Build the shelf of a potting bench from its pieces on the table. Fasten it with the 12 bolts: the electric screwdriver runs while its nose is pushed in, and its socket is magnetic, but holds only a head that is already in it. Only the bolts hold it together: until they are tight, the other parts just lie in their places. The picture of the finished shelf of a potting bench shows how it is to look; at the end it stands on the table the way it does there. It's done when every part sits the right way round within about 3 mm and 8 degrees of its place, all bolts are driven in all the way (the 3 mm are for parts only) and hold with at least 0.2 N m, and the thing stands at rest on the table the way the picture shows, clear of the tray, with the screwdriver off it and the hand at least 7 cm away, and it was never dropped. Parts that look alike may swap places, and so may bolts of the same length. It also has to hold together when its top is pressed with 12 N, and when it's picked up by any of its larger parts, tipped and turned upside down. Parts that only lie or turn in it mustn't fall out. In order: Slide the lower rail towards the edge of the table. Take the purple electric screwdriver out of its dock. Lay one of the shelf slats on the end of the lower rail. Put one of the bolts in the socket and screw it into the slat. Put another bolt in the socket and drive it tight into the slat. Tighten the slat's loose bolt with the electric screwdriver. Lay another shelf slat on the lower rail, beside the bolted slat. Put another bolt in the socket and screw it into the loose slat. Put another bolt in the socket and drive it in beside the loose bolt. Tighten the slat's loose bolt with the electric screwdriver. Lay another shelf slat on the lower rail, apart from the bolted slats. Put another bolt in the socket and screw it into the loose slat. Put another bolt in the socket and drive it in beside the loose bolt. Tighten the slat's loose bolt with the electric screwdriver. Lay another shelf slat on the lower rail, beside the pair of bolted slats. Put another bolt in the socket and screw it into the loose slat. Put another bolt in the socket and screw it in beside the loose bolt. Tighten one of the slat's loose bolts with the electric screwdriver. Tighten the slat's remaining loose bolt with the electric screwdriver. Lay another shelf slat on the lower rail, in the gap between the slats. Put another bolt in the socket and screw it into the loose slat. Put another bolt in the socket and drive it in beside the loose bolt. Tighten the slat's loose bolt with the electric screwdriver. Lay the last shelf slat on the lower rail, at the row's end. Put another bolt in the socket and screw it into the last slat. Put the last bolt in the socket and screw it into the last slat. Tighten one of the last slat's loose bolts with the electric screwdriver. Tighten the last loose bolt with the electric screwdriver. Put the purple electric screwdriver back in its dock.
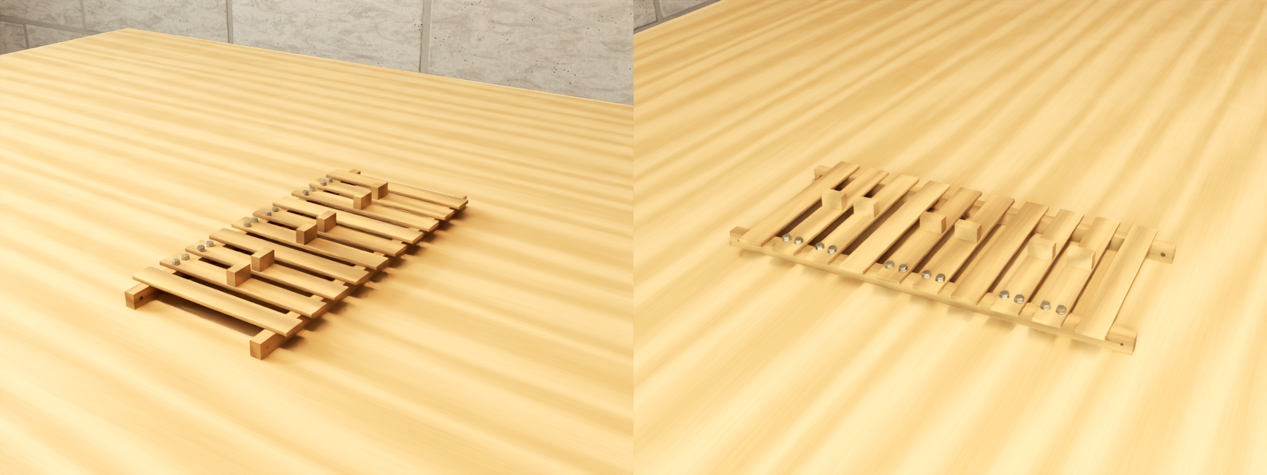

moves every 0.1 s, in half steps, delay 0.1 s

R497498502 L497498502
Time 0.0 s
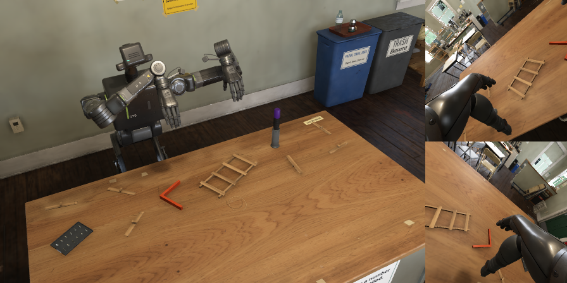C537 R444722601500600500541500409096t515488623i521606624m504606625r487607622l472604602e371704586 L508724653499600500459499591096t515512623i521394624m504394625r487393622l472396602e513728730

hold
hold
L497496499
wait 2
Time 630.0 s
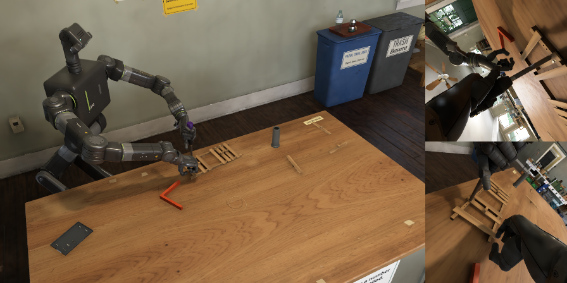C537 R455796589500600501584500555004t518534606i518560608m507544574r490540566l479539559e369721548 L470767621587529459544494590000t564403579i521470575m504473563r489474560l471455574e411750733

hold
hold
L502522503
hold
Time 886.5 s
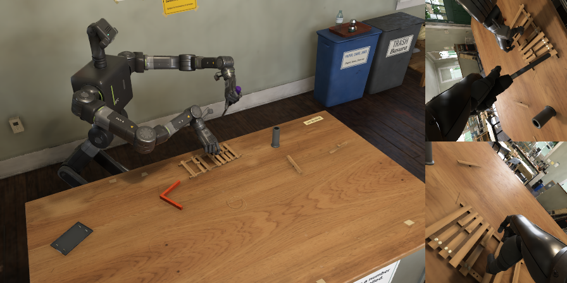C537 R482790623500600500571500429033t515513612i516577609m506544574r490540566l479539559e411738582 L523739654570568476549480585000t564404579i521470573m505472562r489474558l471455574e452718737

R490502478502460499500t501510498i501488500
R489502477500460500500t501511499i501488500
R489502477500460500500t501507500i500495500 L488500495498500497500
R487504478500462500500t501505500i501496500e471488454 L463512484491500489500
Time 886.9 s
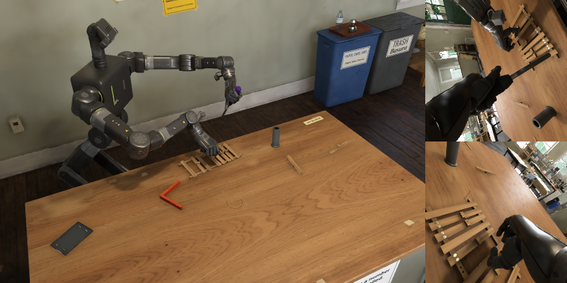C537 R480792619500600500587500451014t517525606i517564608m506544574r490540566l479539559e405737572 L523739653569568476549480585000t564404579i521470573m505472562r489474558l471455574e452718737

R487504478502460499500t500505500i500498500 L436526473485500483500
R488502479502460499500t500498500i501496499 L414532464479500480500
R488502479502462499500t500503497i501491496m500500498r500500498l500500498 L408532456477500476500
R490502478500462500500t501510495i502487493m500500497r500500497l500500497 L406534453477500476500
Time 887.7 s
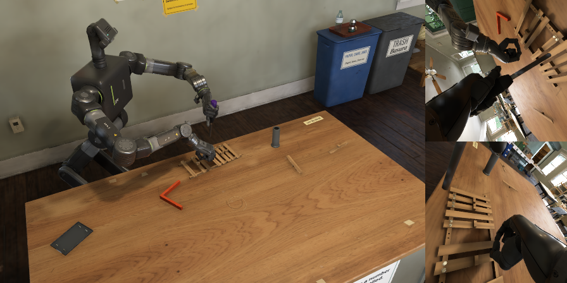C537 R476794610500600500600500502000t518538603i520551603m506543571r490540563l479539557e394733557 L496750639584539463544489589000t564404579i521470573m505472562r489474558l471455574e443739749

R489500477500462500500m500500502r500500502 L455544478489500488500
R489502477503462501500t500500501m500500502l500500501 L481542490494500494500
R490502478502462499500r500500501 L494532497
R491502480500462500500 L501518502
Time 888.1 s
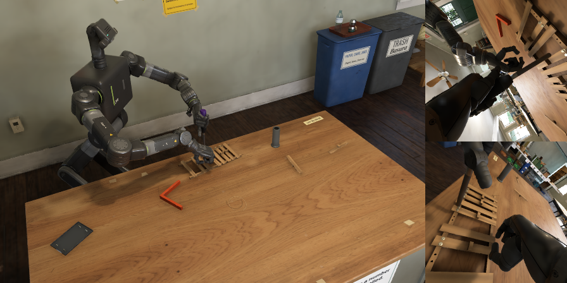C537 R475795605499600501596500528003t518534606i518560607m506543574r490540565l479539559e390729552 L486758633587528459544493590000t564404579i521470573m505472562r489474558l471455574e435753747

R491502484500464500500 L498506501
R492500486500472500500 Le503494501
R492500491500482500500
R495498496
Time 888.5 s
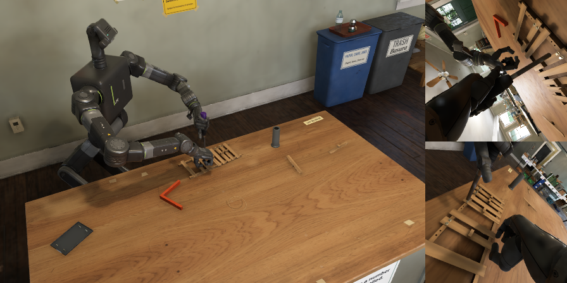C537 R473795601499600501587500550003t518534606i518560607m506543575r490540566l479539559e388728550 L486761633587528459544494590000t564404579i521470573m505472562r489474558l471455574e434754747

hold
hold
hold
hold
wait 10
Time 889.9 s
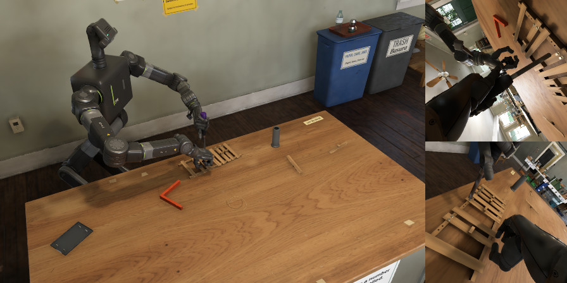C537 R473796601499600501585500553003t518534606i518560607m506543575r490540566l479539559e388728550 L486761633587528460544493590000t564404579i521470573m505472562r489474558l471455574e434754747

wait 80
L499500503
L503504505
L506510506
L506512506
L505512504
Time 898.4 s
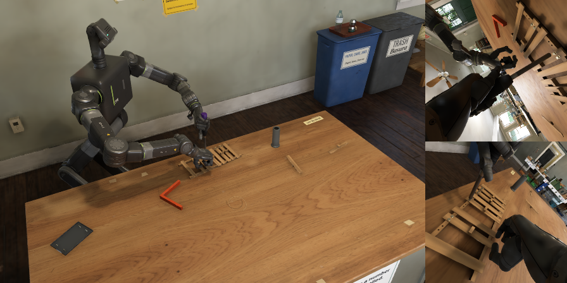C537 R473796601499600501585500553003t518534606i518560607m506543575r490540566l479539559e388728550 L487763634587528459544494590000t564404579i521470573m505472562r489474558l471455574e434754748

L502506503
L500502500
L499498498
R498498501
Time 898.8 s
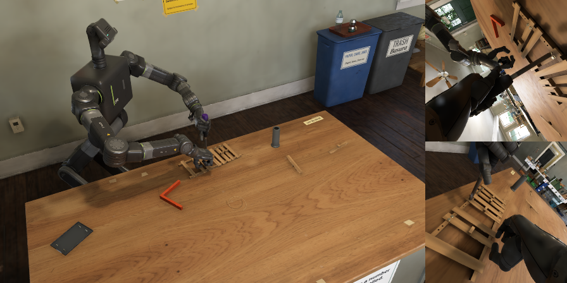C537 R473795601499600501585500553003t518534606i518560607m506543575r490540566l479539559e388728550 L488764634587528459544494590000t564404579i521470573m505472562r489474558l471455574e433755748

L501498502
L500496504
L497496506
L493496504r500500498
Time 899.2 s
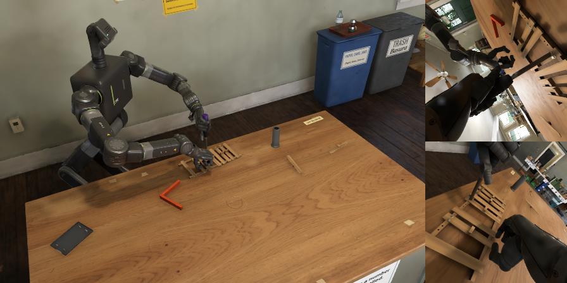C537 R473796601499600501585500553003t518534606i518560607m506543575r490540566l479539559e388728550 L489764634587528460544493590000t564404579i521470573m505472562r489474558l471455574e434754748

hold
L495496499
L498496497
L500498496500500500500
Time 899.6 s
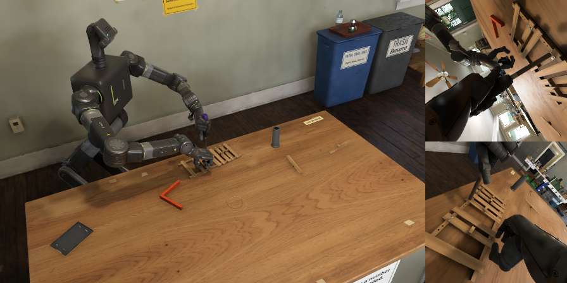C537 R473796601499600501585500553003t518534606i518560607m506543575r490540566l479539559e388728550 L488764634587528460544493590000t564404579i521470573m505473562r489474558l471455574e433755748

L502498499
L501498502
L500498504
L499498505
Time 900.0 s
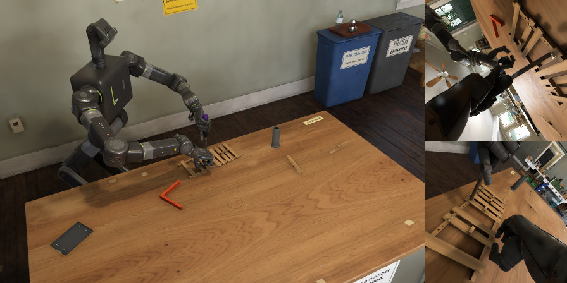C537 R473796601499600501585500553003t518534606i518560607m506543575r490540566l479539559e388728550 L488764634587528460544493590000t564404579i521470573m505473562r489474558l471455574e434755747

L496498505
L494498501e501498502
hold
L497504499
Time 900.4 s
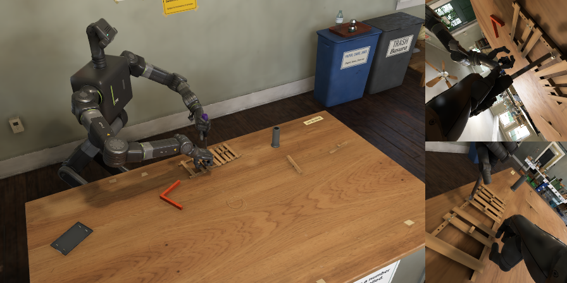C537 R473796601499600501585500553003t518534606i518560607m506543575r490540566l479539559e388728550 L488764634587528460544493590000t564404579i521470573m505473562r489474558l471455574e433755748

L500512500
L500516500
L501520502
L504520500
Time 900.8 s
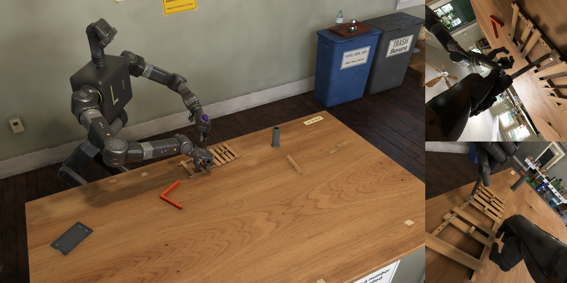C537 R473795601499600501585500553003t518534606i518560607m506543575r490540566l479539559e388728550 L488765634587528459544494590000t564404579i521470573m505473562r489474557l471455574e433755748

L506520499
L504520500i500500498
L501520502
hold
